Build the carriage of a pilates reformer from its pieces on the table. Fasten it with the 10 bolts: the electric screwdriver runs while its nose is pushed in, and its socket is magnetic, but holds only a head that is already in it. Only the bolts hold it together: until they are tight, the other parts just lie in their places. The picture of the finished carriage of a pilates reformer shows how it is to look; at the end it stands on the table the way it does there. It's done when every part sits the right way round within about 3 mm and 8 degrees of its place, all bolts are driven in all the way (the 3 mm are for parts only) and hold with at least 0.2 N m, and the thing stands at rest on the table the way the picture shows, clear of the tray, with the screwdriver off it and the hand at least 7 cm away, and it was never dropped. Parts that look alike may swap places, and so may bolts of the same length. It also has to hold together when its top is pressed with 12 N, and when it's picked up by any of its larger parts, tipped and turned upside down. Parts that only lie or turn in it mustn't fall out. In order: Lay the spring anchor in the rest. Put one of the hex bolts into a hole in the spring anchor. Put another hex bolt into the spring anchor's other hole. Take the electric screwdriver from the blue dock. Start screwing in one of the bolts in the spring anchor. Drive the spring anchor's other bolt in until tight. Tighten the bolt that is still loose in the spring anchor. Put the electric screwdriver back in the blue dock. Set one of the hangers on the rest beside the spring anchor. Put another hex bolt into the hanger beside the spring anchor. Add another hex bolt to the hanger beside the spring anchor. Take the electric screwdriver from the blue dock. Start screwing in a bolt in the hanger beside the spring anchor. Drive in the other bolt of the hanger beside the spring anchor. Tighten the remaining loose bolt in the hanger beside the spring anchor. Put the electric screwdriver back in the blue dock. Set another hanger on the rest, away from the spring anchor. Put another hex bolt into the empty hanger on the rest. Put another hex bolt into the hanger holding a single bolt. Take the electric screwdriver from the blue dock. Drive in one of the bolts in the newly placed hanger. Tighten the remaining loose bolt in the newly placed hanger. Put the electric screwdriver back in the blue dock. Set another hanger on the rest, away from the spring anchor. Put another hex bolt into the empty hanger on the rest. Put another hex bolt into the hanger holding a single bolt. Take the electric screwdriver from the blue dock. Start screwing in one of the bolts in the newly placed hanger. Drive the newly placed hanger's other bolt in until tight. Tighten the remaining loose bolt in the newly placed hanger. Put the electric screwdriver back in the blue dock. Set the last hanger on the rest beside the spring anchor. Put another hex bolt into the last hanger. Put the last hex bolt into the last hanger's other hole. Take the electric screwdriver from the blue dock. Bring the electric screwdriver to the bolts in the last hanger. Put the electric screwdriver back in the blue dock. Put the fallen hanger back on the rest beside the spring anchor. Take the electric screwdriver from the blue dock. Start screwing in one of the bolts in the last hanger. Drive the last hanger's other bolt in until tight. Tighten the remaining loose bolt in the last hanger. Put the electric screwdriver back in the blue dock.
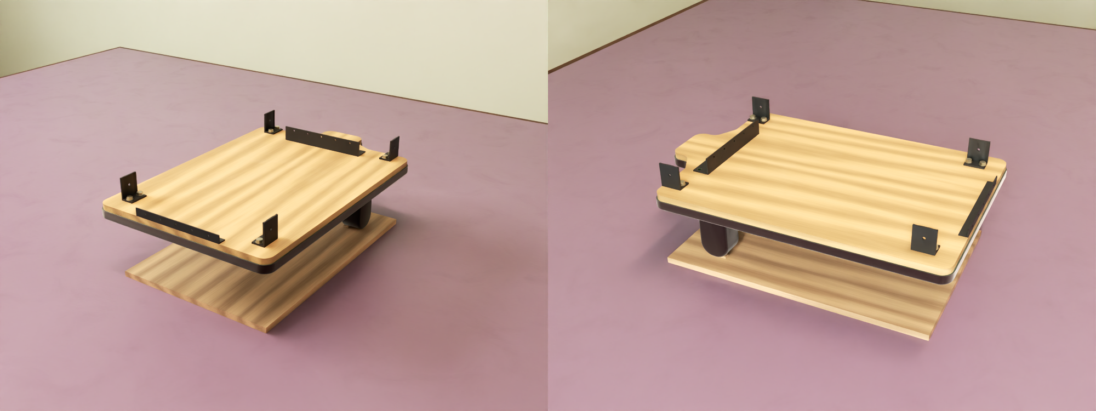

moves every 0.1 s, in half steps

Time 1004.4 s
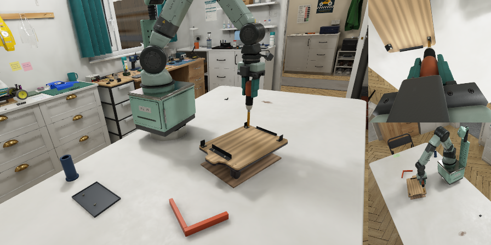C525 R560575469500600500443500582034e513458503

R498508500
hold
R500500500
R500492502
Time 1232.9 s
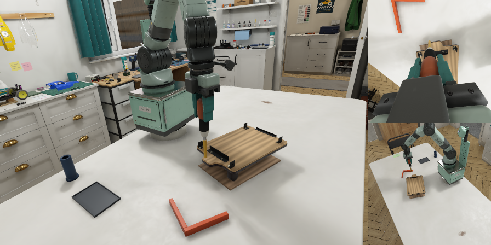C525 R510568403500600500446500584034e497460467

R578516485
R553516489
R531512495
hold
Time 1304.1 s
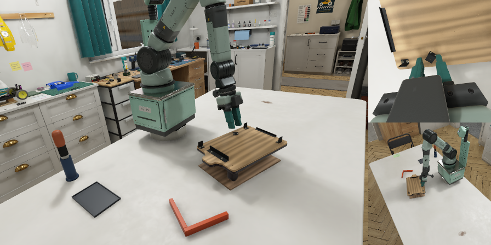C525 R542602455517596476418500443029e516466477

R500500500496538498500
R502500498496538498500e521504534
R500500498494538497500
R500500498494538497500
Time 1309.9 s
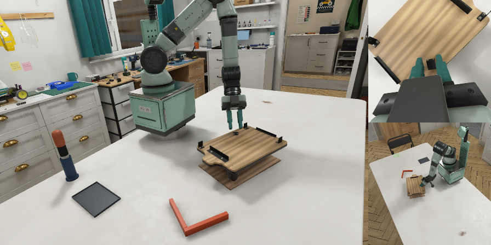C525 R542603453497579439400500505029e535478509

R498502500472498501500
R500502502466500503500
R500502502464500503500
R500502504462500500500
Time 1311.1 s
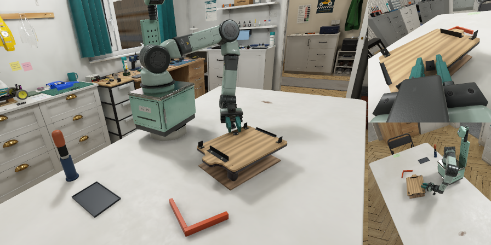C525 R542605455495516401400500505029e548518538

R500500502484500500500
hold
hold
hold
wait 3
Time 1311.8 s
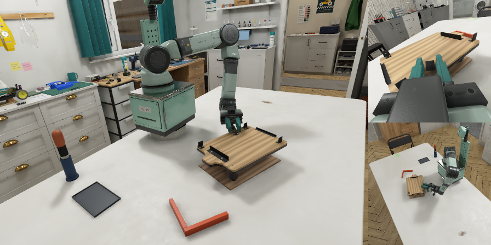C525 R542605456495509401400500505029e548522540

R500502500500498500500
hold
R502502500
R502504500
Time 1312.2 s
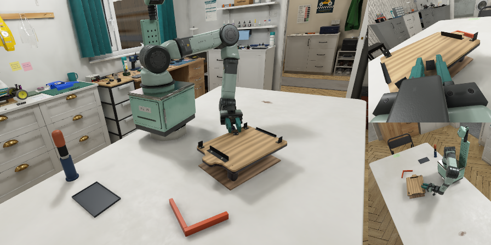C525 R542605456496509401400500504029e548523540

hold
R500504500
hold
R500500500500500500471
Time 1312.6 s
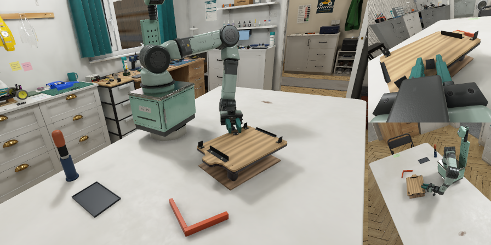C525 R542606456496509401400500505029e549523540

hold
hold
hold
hold
hold
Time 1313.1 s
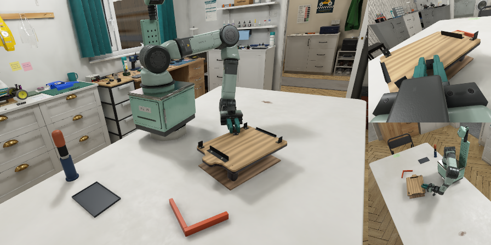C525 R542606456496509401400500504019e549523540

hold
hold
hold
Re511492471
hold
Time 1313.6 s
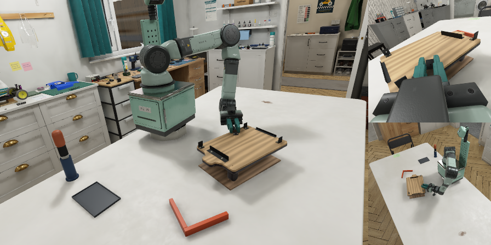C525 R542606456495509401400500505019e549523538

R500500500
hold
hold
hold
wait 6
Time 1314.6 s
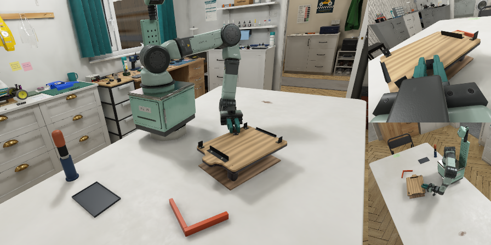C525 R542606456496509401400500504019e550522537

hold
hold
hold
hold
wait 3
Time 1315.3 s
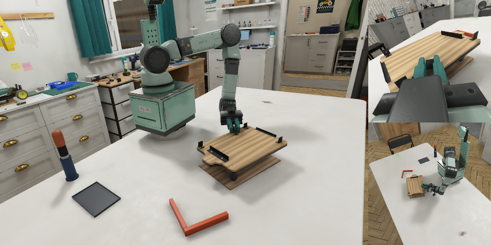C525 R542606456496509401400500504019e550522537

hold
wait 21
R500498500510500499500
R500496498522500500500
R500494498532500499500
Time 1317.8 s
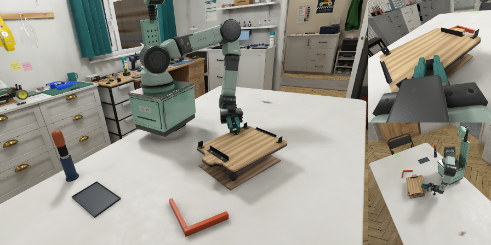C525 R542605455496519402400500504019e549517535

R500496498536500499500
R500496498538500500500
R498496496538500500500
R498496496538500498500
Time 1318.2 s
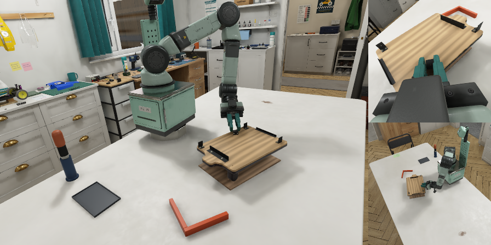C525 R542604455496546411400500504019e546500526

R500496498538500500500
R500496496538502500500
R500494496538502500500
R498492496538500500500
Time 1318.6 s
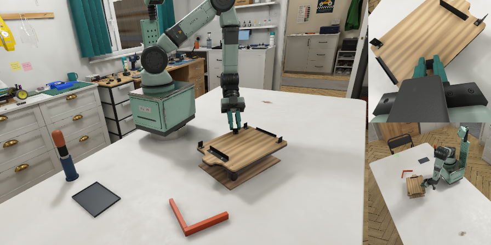C525 R542603454496568427400500505019e540485514

R499490494538500498500
R499486494536500497500
R501484494536500499500
R501486494534500499500
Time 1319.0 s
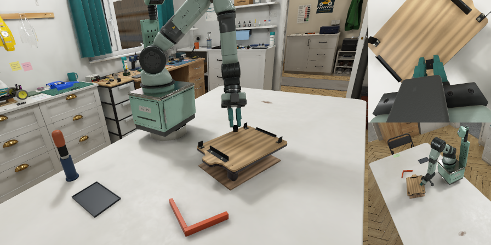C525 R542601453498584445400500504019e531473502

R501488494530500499500
R500492498518500500500
R500498500508500499500
R500500500502500500500
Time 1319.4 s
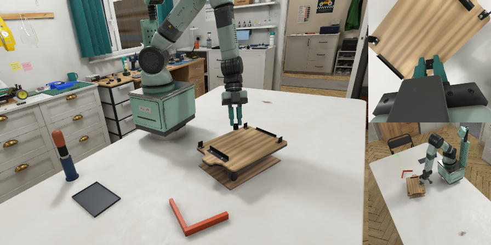C525 R542599453499591458400501504019e525468495

hold
hold
hold
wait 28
R498498496500498500500
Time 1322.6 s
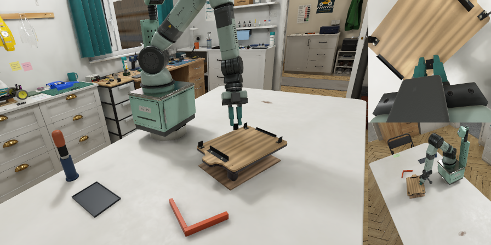C525 R542599452498591458400500504019e525468495

R494488475500492500500
R491478451500484500500
R485480424500476500500
R483488408500472500500
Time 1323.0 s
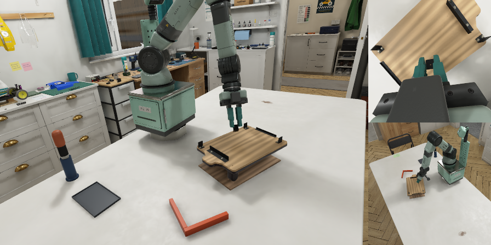C525 R540596440504591458400500491019e522466491

R483496408508472501500
R488500420518476502500
R490502437526480504500e529526493
R495500451531484509500e544536504
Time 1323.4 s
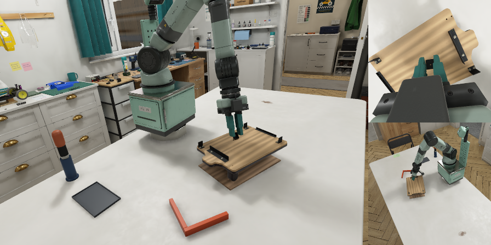C525 R537596425508596473403501474019e521468481

R494500457533486511500
R490502457533488511500
R490506455533488511500
R490508455535486513500e523556444
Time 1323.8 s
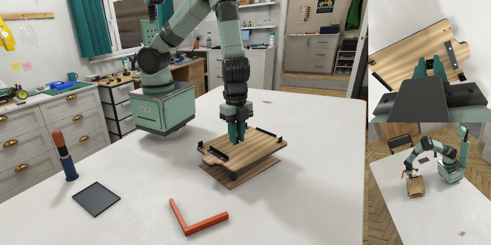C525 R535596417502600494406500467019e527477475

R490508457535486513500
R490508457533488513500
R492508455533488515500
R496512457533488517500
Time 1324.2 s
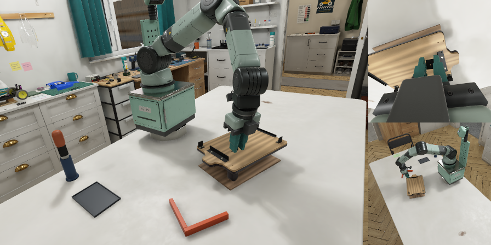C525 R533598406490597522410500456019e529491461

R496514457531486517500
R494514457531486515500
R494516459529488515500
R495518465525490514500
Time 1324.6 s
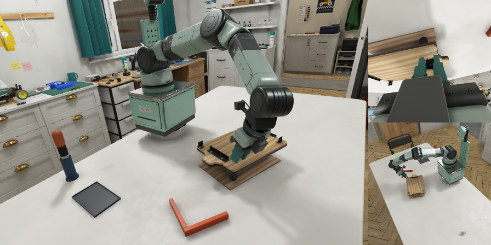C525 R532601397476588540414500448019e527510446

R498520476519492512500
R498520484513496507500
R499514492506498505500
hold
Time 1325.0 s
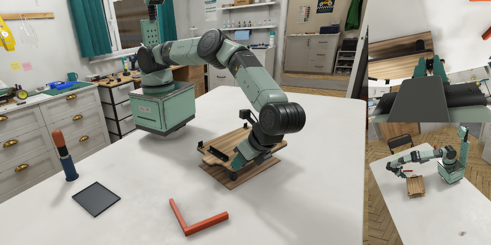C525 R531604394470583546416500446019e523524438

hold
hold
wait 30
R498500502
R493500507
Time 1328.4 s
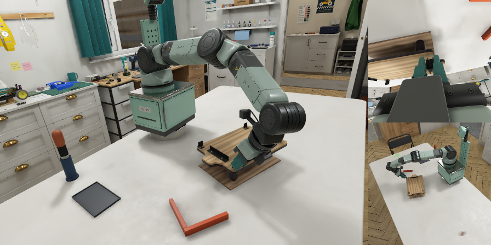C525 R531604394470584546416500446019e524523439

R493502511
R493504511
R493504509
R495502508
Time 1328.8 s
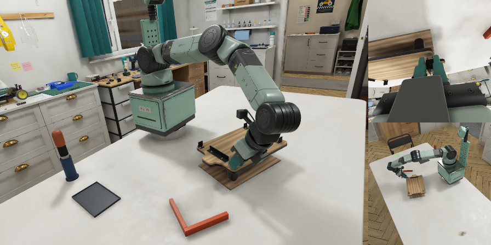C525 R529605397470584546416500446019e525521440

hold
R500502500
R500502500
R500504500
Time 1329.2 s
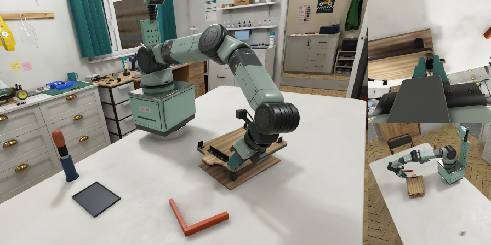C525 R529605397470584546416500446019e525521440

hold
R500504500
hold
R500504500
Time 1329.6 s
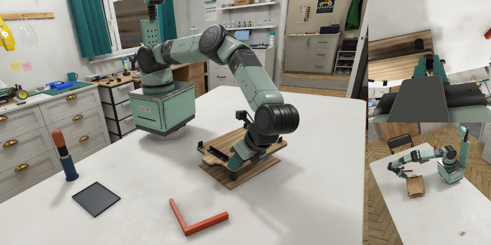C525 R529606397470584546416500446019e525521440

hold
R500502500
hold
hold
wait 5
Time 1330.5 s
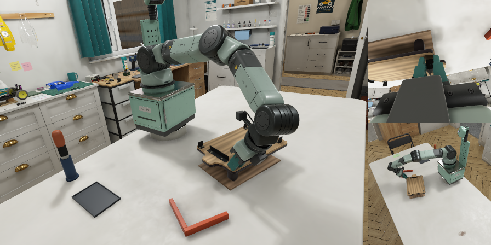C525 R529606397470584546416500446019e525521440

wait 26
R500502500
R500504500
R500504500
R500504500
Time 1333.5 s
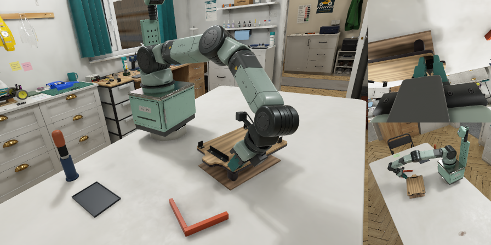C525 R529607397470584546416500446019e525522440

hold
R500502500
hold
hold
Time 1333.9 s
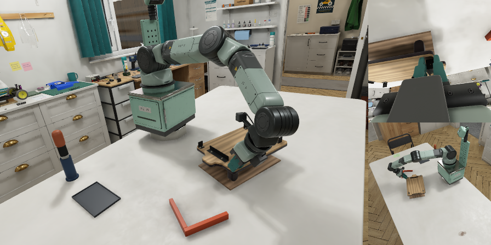C525 R529607397470584546416500446019e525522440

R500500500500500500514
R500500500500500500509
hold
hold
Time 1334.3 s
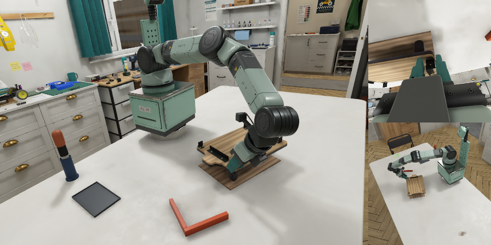C525 R529607397470584546416500446028e525522440

hold
R500496500
R500488500
R500478500
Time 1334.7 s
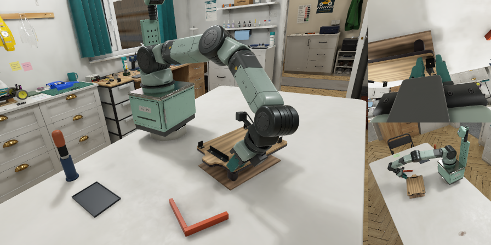C525 R529607397470584546416500446028e525521440

R500472500
R500476500
hold
hold
